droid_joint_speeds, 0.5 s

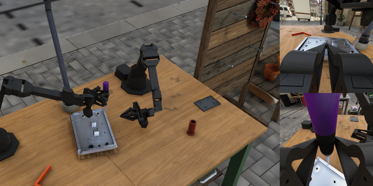R joints 60 20 90 81 40 84, 235 98 978, -21 91 -35, 97 23 0, 31. L joints 24 29 104 85 86 48, 359 119 894, -41 -91 -11, -91 41 1, 2. Camera 1455 -764 2194, -58 52 -63, 63 77 7

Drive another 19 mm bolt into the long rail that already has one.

[-0.16, 0.13, -0.50, -0.41, 0.15, 0.56, 0.68, 0.00, -0.16, 0.28, 0.22, -0.21, -0.14, 1.00]
